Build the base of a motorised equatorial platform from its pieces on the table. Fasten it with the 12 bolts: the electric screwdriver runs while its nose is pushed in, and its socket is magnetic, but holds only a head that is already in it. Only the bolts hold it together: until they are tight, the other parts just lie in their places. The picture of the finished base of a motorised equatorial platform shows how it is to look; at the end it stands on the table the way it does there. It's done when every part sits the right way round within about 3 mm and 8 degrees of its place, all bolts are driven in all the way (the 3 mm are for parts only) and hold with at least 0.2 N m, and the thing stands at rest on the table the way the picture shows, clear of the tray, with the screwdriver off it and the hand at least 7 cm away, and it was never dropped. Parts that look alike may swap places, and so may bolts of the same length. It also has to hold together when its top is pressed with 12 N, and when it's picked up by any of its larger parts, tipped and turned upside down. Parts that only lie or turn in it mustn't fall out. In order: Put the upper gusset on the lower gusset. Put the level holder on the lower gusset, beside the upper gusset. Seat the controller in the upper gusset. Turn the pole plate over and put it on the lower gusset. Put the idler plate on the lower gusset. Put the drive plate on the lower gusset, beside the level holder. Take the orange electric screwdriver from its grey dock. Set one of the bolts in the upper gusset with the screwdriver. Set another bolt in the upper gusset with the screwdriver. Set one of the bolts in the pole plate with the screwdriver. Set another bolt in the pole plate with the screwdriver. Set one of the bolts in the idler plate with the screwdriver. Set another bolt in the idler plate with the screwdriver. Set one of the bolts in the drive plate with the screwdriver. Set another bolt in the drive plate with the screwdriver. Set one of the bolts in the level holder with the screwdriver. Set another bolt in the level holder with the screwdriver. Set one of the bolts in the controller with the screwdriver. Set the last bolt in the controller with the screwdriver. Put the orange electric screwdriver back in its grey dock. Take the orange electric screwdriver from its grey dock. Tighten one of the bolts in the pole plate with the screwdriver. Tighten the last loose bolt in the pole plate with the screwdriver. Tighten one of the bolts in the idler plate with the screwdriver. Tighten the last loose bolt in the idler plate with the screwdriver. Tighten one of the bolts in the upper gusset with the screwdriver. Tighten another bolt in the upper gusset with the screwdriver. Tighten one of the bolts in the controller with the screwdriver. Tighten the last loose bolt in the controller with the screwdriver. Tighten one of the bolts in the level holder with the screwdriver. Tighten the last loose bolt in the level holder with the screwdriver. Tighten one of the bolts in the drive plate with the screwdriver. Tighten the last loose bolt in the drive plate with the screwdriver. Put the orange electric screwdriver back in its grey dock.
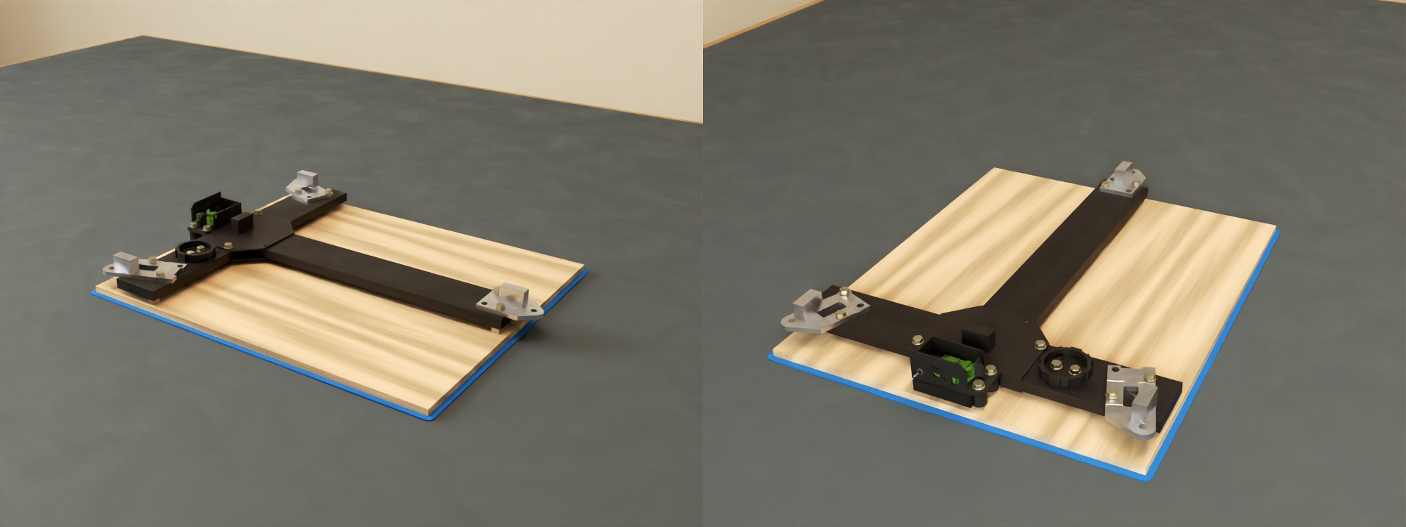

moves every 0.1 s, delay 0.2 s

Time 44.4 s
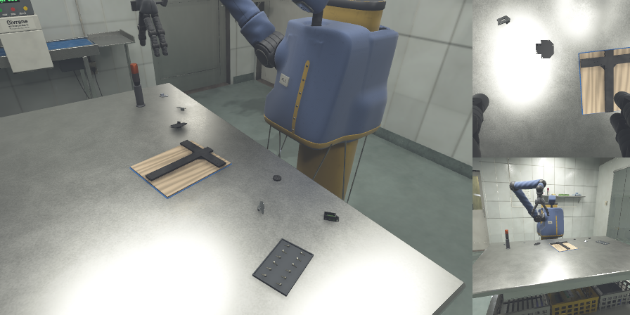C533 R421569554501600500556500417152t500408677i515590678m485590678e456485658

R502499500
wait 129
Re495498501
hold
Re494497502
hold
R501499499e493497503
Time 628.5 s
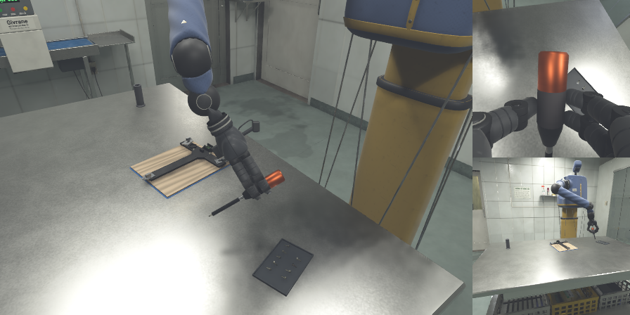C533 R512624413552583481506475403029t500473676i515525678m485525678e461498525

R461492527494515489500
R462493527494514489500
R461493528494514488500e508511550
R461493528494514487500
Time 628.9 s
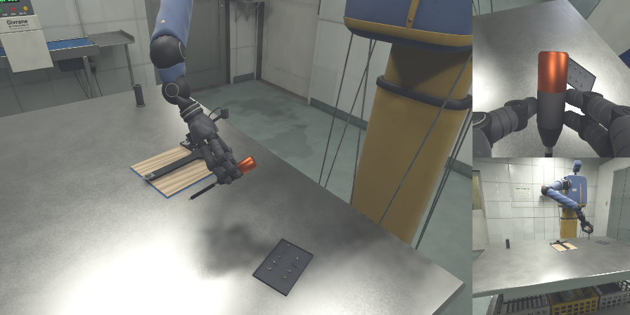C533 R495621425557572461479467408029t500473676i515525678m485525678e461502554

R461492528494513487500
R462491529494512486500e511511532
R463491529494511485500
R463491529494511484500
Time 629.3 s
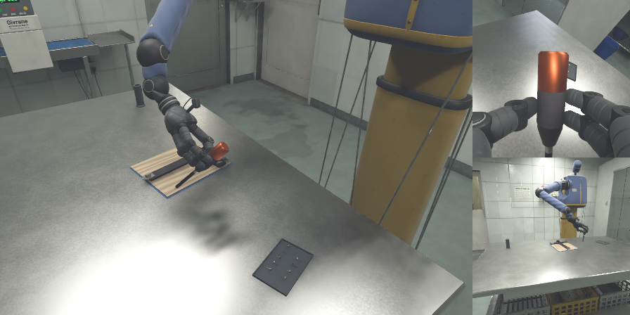C533 R477618437559557443454466418029t500473676i515525678m485525678e465506575

R463492529495510484500
R462492528495509484500
R462492527494508483500
R464493527494507483500
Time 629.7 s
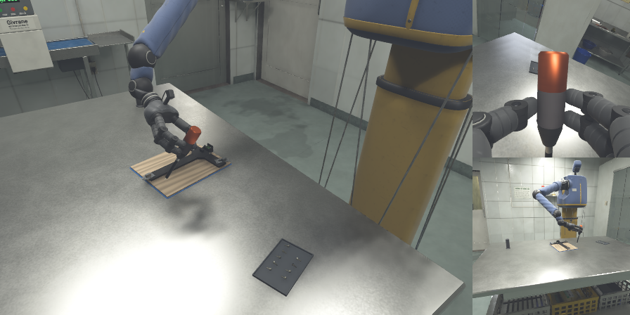C533 R460614450560538430435473429029t500473676i515525678m485525678e470512586

R465495527495507483500
R466497526495506483500
R469500524495505484500e504525480
R474504518495504487500e503524476
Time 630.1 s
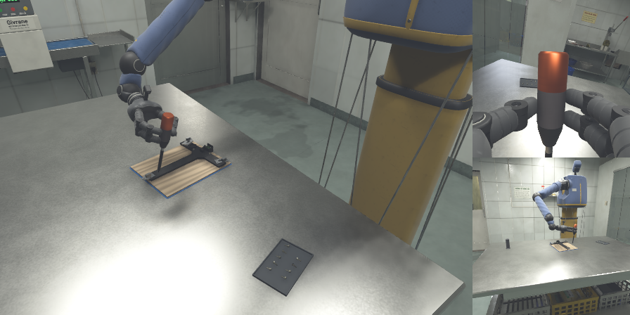C533 R443611462559517421422487439029t500473676i515525678m485525678e474520587

R480509514496502489500
R489510507498501493500
R497511502499501497500
R501508501
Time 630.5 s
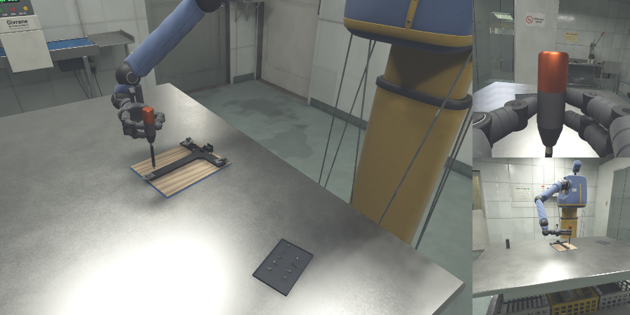C533 R430613472556499417417499444029t500474676i515525678m485525678e475529579

R502505499e502509489
hold
R502499499
hold
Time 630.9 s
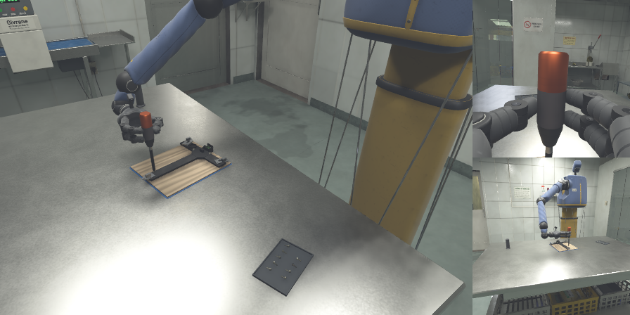C533 R428618473556497417417501444029t500474676i515525678m485525678e476533575

hold
hold
hold
hold
hold
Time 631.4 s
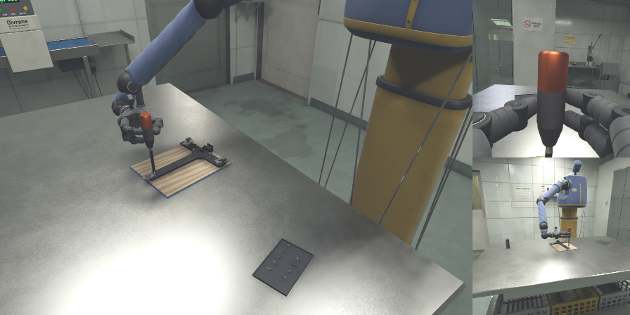C533 R428618473556497417417501444029t500474676i515525678m485525678e476533575

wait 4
Ri500484495
hold
hold
hold
R501498499
R500499498
R500500497
R500500498
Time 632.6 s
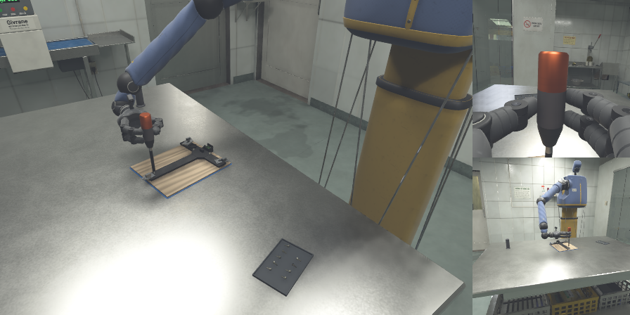C533 R428618473556497417417501444029t500474676i515525678m485525678e476533574

R501500498
R502500499
R503500499
R502500500
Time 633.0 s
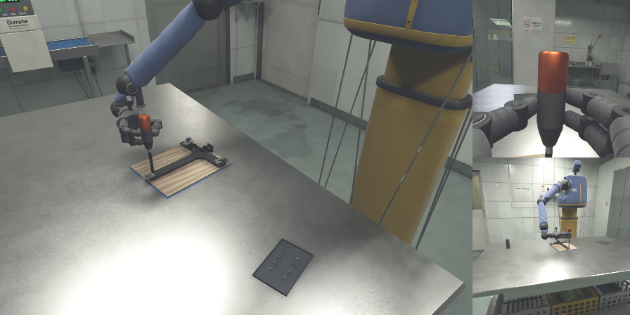C533 R427619472556497417417501444029t500474676i515525678m485525678e476534572

R502500500
R502500501
R502501501
R502497500
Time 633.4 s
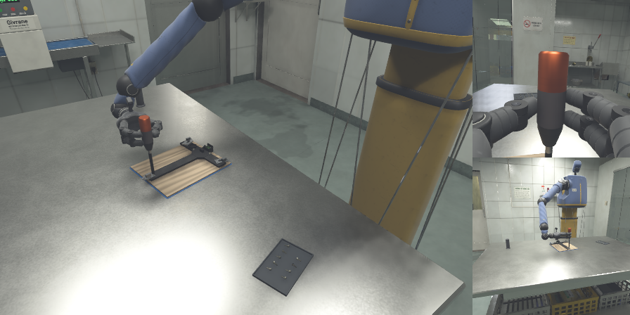C533 R428620472556496417417501444029t500474676i515525678m485525678e476535572

hold
hold
hold
hold
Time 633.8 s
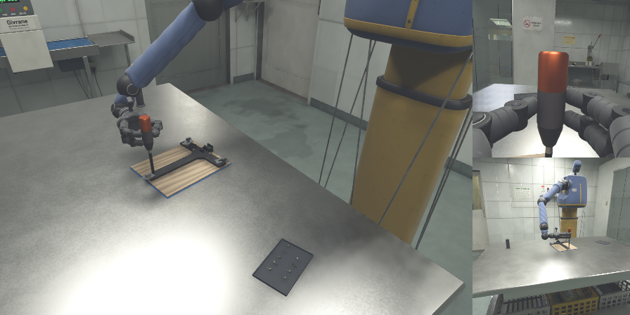C533 R428620472556497417417501444029t500474676i515525678m485525678e476534572

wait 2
R501497500
R501496500
R502495500
R503494498
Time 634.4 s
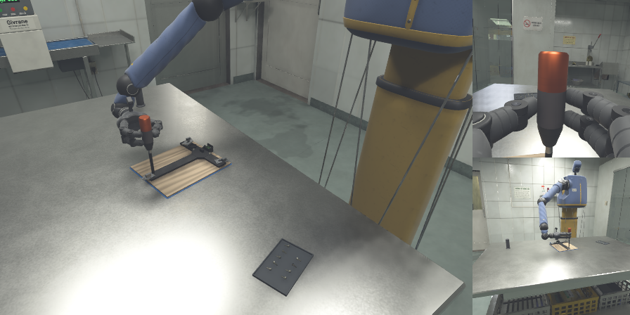C533 R427620472556497417417501444029t500474676i515525678m485525678e476534572

R504495497
hold
hold
hold
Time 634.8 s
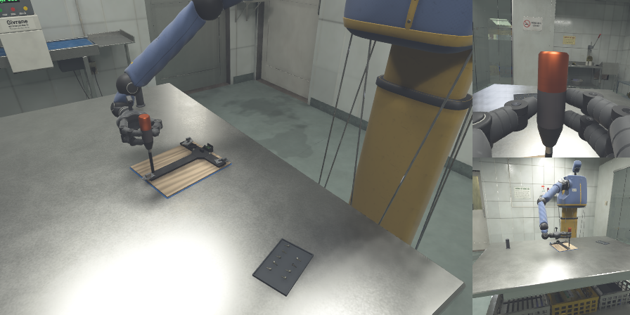C533 R428619471556497417417501444029t500474676i515525678m485525678e476534573

R502497499
hold
hold
hold
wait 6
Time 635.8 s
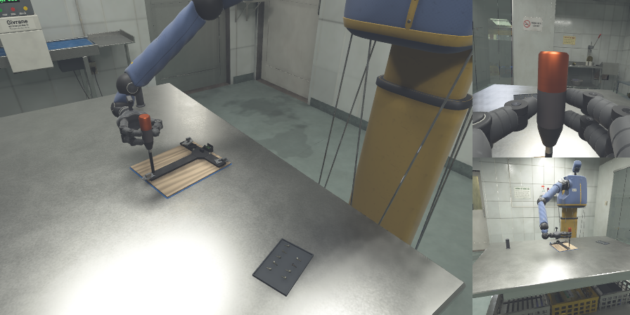C533 R428619471556497417417501444029t500474676i515525678m485525678e476534573

hold
hold
hold
hold
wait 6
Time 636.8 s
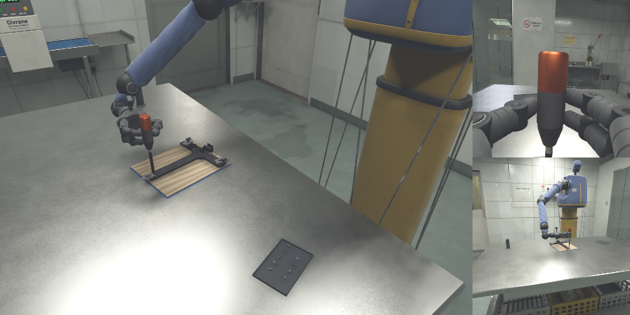C533 R428619471556497417417501444029t500474676i515525678m485525678e476534573

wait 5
R501499501
R501500502
R501501501
R502500501
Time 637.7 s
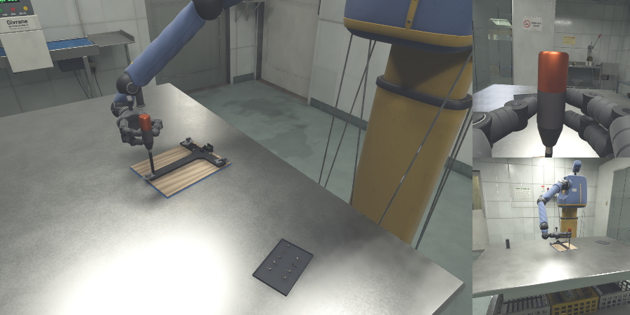C533 R428619471556497417417501444029t500474676i515525678m485525678e476534573

R502500500
R502500501
R502500500
R502500500
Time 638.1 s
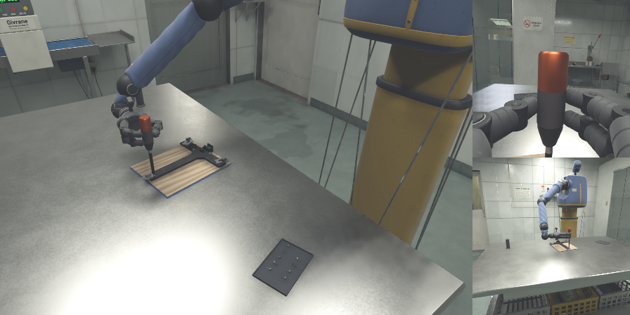C533 R428620472556497417417501444029t500474676i515525678m485525678e476534572

R502500499
hold
R502499499
R502500499
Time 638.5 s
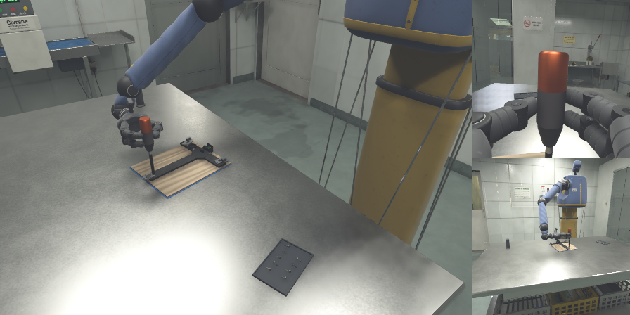C533 R428621472556497417417501444029t500474676i515525678m485525678e477535571

R502500500
R501500500
R502497500
hold
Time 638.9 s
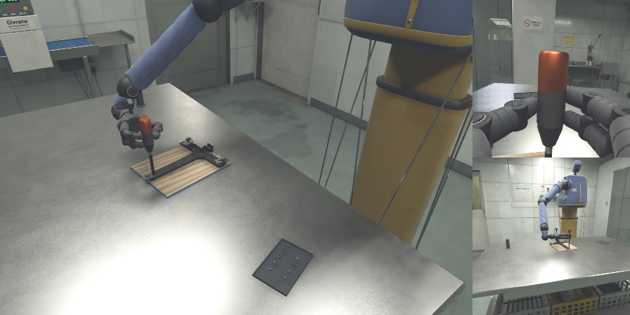C533 R428622472556497417417501444029t500474676i515525678m485525678e477536570

hold
hold
hold
hold
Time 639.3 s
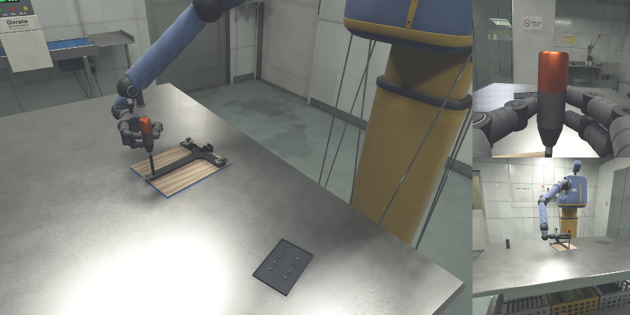C533 R428622472556497417417501444029t500474676i515525678m485525678e477535571

hold
R501498500
R501500500
R502502500
R502503500
hold
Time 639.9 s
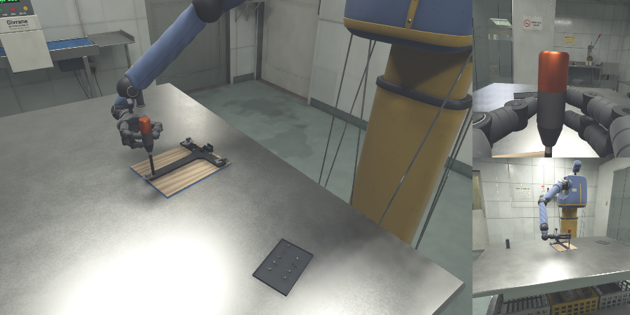C533 R428622472556497417417501444029t500474676i515525678m485525678e477535570

hold
hold
R502501500
hold
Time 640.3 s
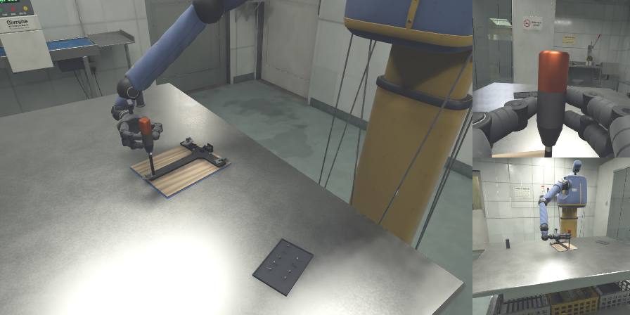C533 R427622472556496417417501444029t500473676i515525678m485525678e477536569

hold
hold
hold
R503501500
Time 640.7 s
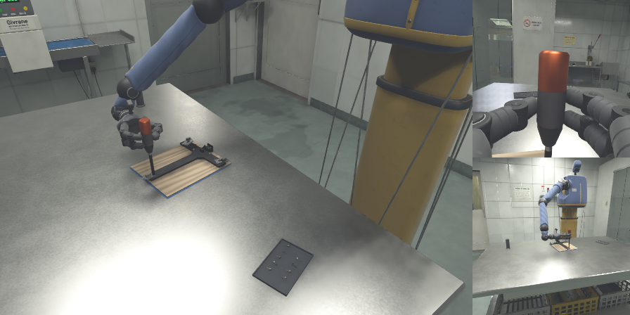C533 R427623472556496417417501444029t500473676i515525678m485525678e477536569

hold
hold
R502500500
hold
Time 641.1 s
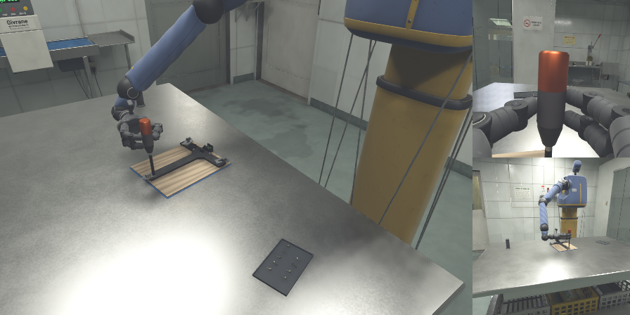C533 R428623472556496417417501444029t500474676i515525678m485525678e477536569

hold
hold
Re498503481
hold
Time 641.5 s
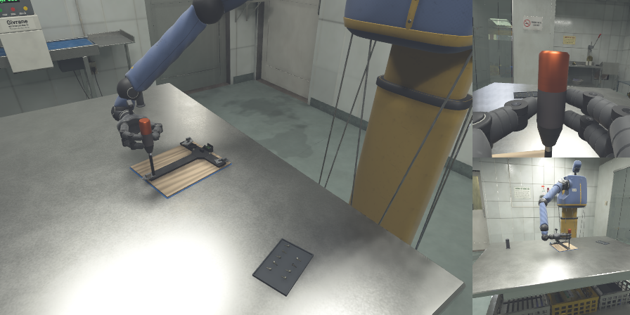C533 R427623472556496417417501444029t500474676i515525678m485525678e477536569

R502497499
R503493500
R504489500
R504486499
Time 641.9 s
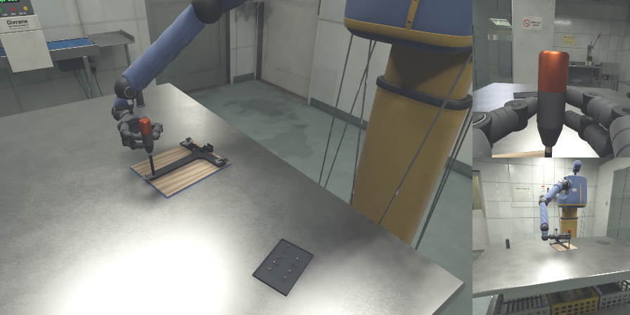C533 R428622472555497417417501444029t500474676i515525678m485525678e476535568

R505486499500500500500
R506490499
hold
hold
